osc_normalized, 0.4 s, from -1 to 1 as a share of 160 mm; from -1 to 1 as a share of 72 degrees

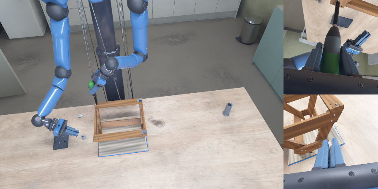R 497 -223 937, 24 87 -43, 96 -27 0, 8. L 309 -106 1100, 6 -65 -76, 99 10 0, 38. Base. Camera 1253 102 2051, -67 7 -74, 13 99 -3

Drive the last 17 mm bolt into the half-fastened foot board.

[0.000, 0.000, 0.000, 0.000, 0.000, 0.000, 0.81, 0.000, 0.000, 0.000, 0.000, 0.000, 0.000, 0.39, 0.000, 0.000, 0.000]
